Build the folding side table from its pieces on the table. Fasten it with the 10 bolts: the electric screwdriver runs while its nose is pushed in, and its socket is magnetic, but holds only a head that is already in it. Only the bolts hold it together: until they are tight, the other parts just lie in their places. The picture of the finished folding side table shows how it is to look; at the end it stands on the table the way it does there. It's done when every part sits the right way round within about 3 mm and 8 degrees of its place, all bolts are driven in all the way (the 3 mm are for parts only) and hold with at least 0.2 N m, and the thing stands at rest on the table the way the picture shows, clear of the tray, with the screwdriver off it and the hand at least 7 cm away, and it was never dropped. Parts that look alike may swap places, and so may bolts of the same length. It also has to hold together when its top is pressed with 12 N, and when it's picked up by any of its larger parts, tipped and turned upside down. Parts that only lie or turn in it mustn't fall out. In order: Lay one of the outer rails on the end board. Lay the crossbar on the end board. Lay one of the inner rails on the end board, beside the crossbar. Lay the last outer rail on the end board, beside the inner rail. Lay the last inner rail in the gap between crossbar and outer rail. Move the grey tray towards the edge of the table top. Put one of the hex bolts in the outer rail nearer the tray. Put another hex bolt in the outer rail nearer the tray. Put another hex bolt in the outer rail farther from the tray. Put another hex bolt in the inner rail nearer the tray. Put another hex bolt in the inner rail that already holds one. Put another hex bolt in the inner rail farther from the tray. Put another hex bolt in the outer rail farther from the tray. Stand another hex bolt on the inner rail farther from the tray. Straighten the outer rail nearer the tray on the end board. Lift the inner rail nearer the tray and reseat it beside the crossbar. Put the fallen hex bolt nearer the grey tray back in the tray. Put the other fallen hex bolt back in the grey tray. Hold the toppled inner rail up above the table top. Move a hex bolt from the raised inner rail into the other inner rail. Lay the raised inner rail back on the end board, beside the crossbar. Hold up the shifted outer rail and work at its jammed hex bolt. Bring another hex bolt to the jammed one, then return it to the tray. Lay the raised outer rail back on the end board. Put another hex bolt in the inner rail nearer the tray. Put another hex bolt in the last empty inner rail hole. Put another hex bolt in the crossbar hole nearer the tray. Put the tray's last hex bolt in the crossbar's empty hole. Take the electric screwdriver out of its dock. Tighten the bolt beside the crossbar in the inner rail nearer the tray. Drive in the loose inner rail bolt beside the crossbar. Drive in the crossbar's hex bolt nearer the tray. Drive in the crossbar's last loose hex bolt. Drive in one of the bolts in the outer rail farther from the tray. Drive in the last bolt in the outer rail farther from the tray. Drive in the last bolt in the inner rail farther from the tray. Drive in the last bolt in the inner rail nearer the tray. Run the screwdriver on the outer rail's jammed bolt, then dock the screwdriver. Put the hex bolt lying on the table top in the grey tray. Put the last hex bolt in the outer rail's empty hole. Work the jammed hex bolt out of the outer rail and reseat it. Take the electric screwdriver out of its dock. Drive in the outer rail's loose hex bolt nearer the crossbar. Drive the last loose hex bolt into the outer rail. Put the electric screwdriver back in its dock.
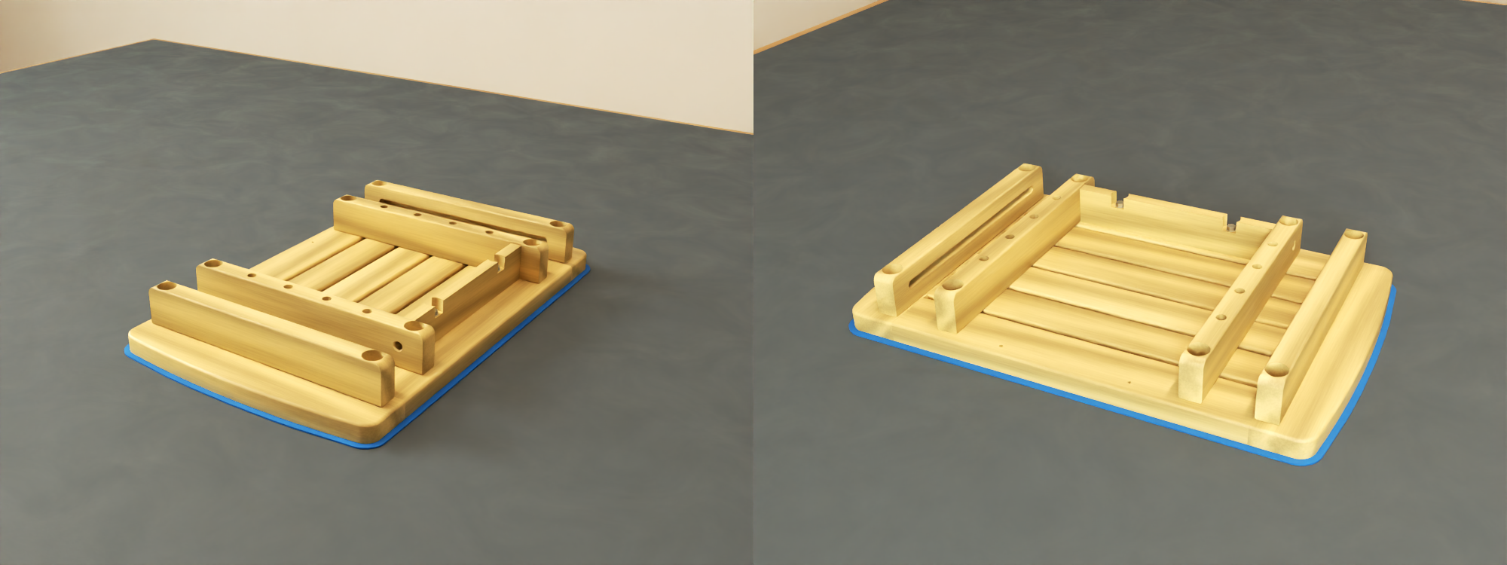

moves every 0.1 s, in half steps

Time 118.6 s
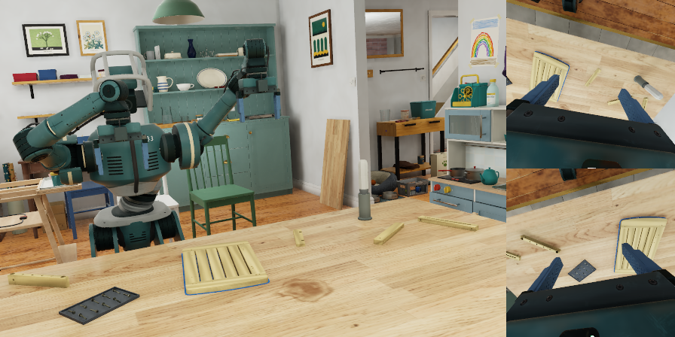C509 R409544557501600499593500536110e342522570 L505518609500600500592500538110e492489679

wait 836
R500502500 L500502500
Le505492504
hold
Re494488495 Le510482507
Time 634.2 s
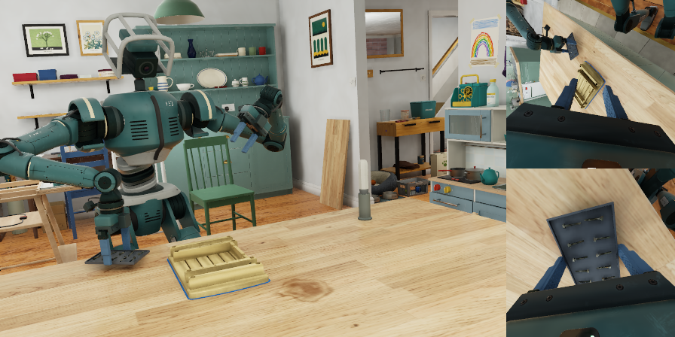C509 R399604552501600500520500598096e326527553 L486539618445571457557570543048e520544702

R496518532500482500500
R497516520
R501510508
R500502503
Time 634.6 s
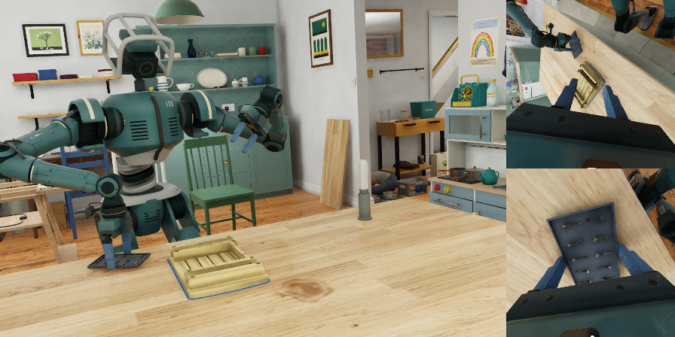C509 R398608556501600500515500599096e327529553 L486539617445571457557570543048e520544702

hold
hold
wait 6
R502496501
R503498500
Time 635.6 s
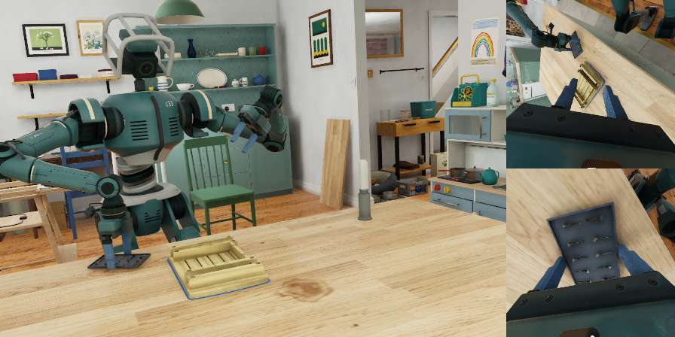C509 R398608556501600500515500599096e327529553 L486539618445571457557570543048e520545702

R503500500
R500500500
hold
R500498500
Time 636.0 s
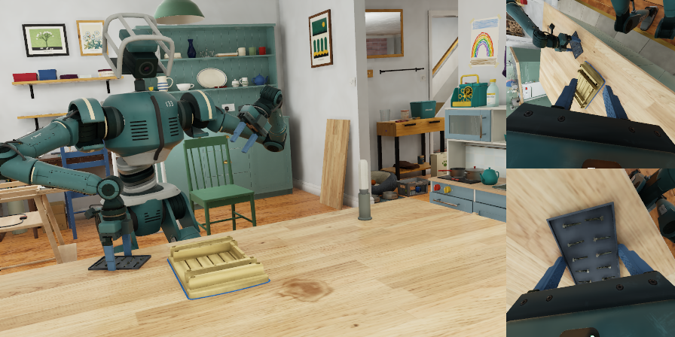C509 R398609556501600500515500599096e327530553 L486539618445571457557570543048e520545702

R500498500
R500500500
R500502500
R500494500
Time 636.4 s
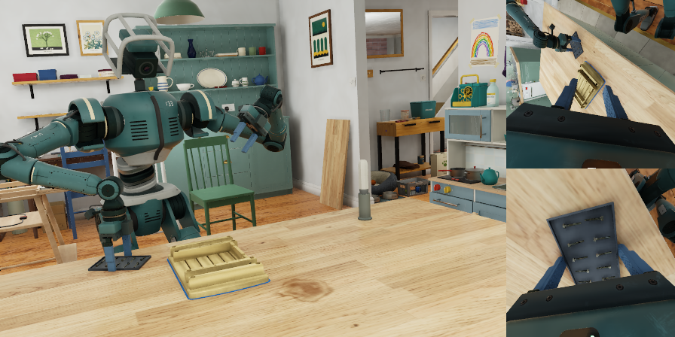C509 R398609556501600500515500599096e327530553 L486539618445571457557570543048e520544702

hold
hold
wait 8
R502500501500500500514
hold
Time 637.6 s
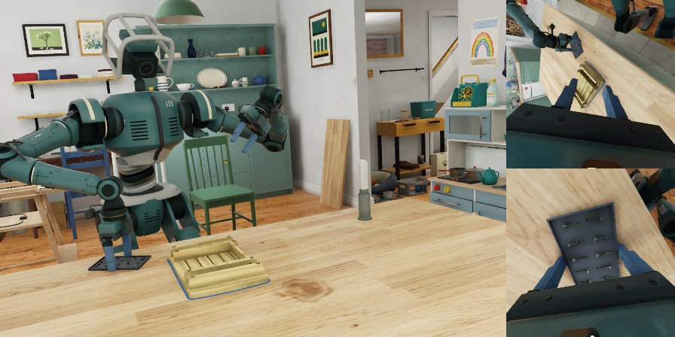C509 R399609556501600500515500599098e327530553 L486539618445571457557570543048e520544702

R499500502
hold
hold
hold
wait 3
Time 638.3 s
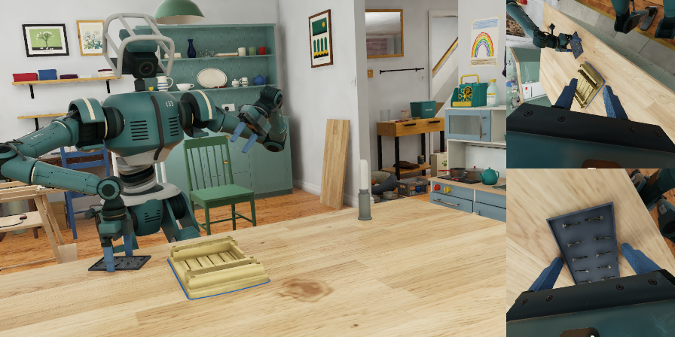C509 R398609556501600500515500599110e327530553 L486539618445571457557570543048e520545702

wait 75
R500494500
R500486500501502498500
R502478501506508499500
R500472503511516498460
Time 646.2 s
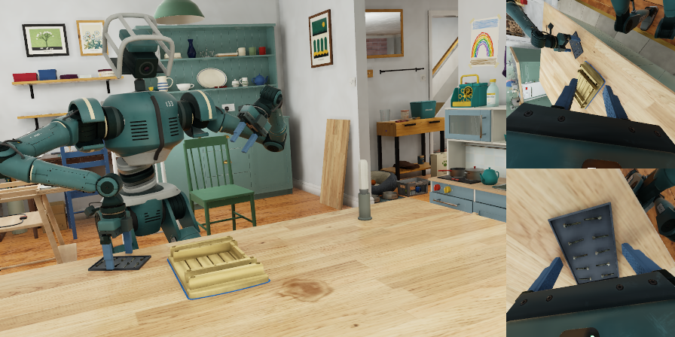C509 R398607556501600501516499599110e326529553 L486539618445571457557570543048e520545702

R500468503518528499460
R499466504523536500460
R500468503529542502460
R501468498530544503460
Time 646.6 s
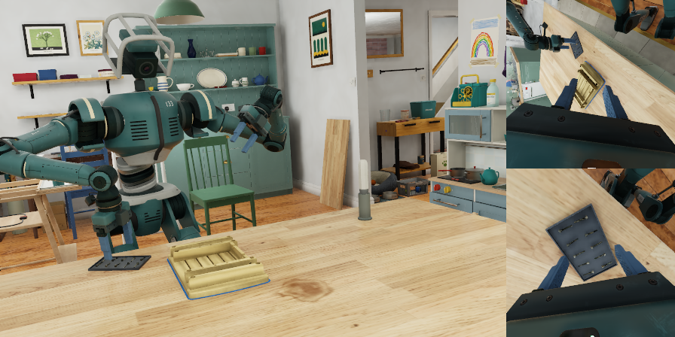C509 R398599557504598518541483589081e324527554 L486539618445571457557570543048e520545702

R499468492531544506460
R497470488531542509460
R496476482533542510460
R496482479532542511460
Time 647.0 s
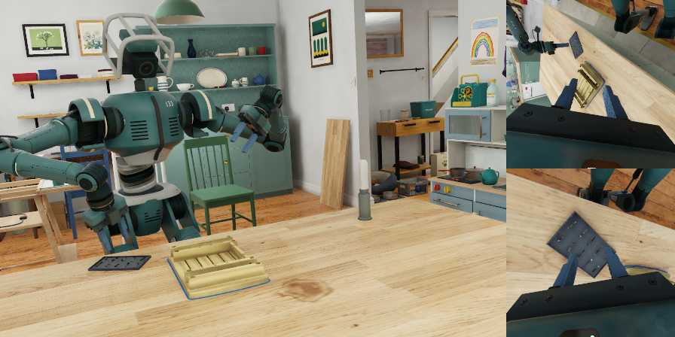C509 R398593554507592538569467565045e324526554 L486539618445571457557570543048e520545702

R495488476532540514465
R497494475534538518500
R498500473533536520500
R497504475533536520500
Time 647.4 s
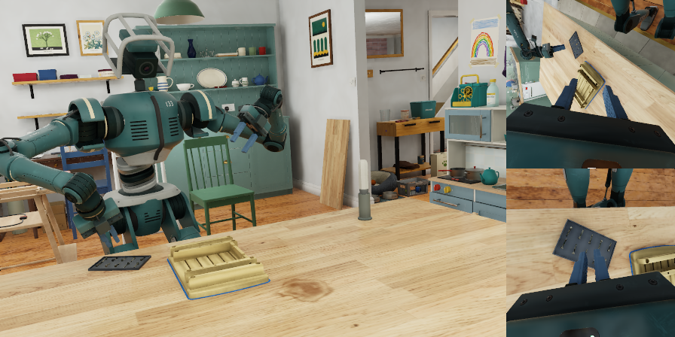C509 R397592548510581557588466533010e328528552 L486539618445571457557570543048e520545702

R497506475533534523500
R497510475533532525500
R497514478535532527500e547516488
R495518481534530528500
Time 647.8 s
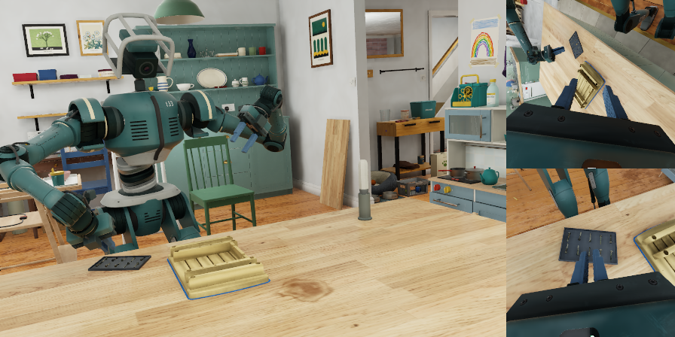C509 R396594543513566574598478502010e337532550 L486539618445571457557570543048e520545702

R496518482531524529500
R498524486528520526500
R500526487521516519500
R499524492512510511500
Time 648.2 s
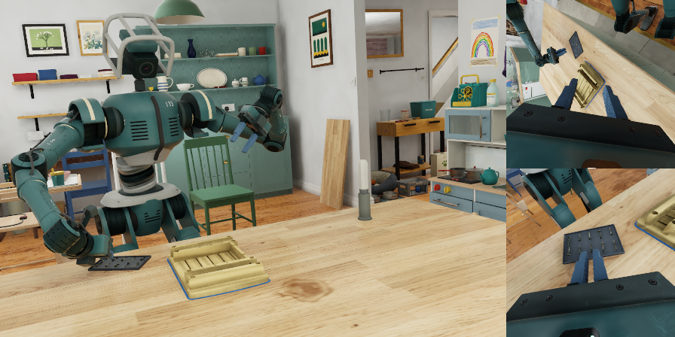C509 R395598540515552584599498484010e349538550 L486539618445571457557570543048e520545702

R500518497505504506500
R501512498
hold
hold
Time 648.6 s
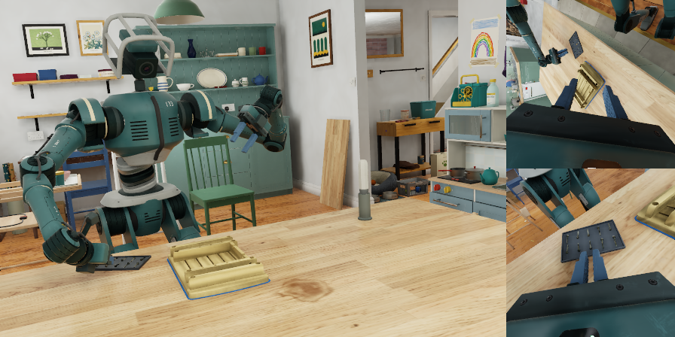C509 R396601539515551585598501482010e352540550 L486539618445571457557570543048e520545702

R500502500
hold
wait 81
R501502508
R502506524501500498500
